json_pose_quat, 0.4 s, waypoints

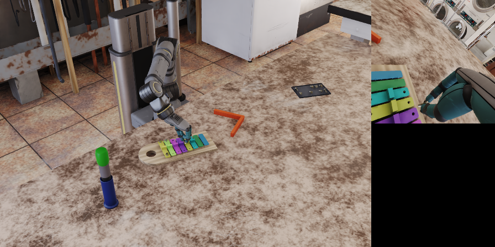R 442 -216 71, -1 12 -99, 97 24 2, 0, tips 13 29 104, 13 48 106, 5 37 60. Base. Camera 1343 -957 967, -63 52 -58, 66 75 -3
{"arm": {"position": [0.442, -0.216, 0.071], "rotation": [0.042, -0.617, -0.785, -0.046], "gripper": 0.000, "thumb": [0.013, 0.029, 0.104], "index": [0.013, 0.048, 0.106], "middle": [0.005, 0.037, 0.060]}, "base": [0.000, 0.000, 0.000]}

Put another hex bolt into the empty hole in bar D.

{"arm": {"position": [0.430, -0.261, 0.057], "rotation": [0.040, -0.629, -0.775, -0.043], "thumb": [0.014, 0.032, 0.104], "index": [0.013, 0.046, 0.105], "middle": [0.005, 0.037, 0.061]}, "base": [0.000, -0.001, 0.000]}
